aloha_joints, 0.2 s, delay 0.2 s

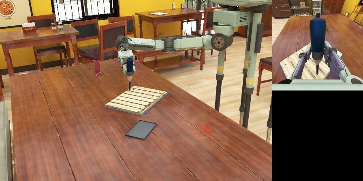R joints 60 78 -72 73 -48 79 -69, 830 -50 166, 17 88 -45, 98 -19 1, 37. Torso joints 607. Base. Camera 1398 1373 690, -36 -85 -39, -91 41 -5
[1.040, 1.366, -1.250, 1.273, -0.845, 1.375, -1.201, 0.31, 0.607, 0.000, 0.000, 0.000]

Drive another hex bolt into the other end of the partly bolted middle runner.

[1.042, 1.359, -1.252, 1.266, -0.846, 1.381, -1.211, 0.16, 0.607, 0.000, 0.000, 0.000]
